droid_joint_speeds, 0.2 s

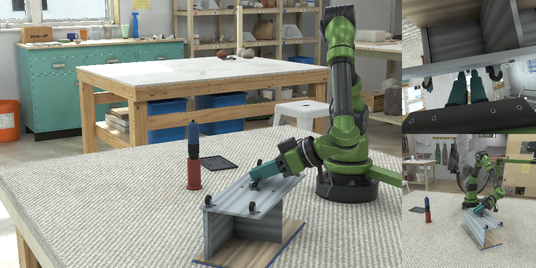R joints -32 26 15 121 -100 92 119, 369 97 144, 55 -70 -45, 79 61 0, 12. Camera 1087 1149 540, -46 -85 -23, -88 48 -2

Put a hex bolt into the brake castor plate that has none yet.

[-0.55, 0.55, -0.37, -0.05, -0.71, 0.88, 0.22, 0.87]
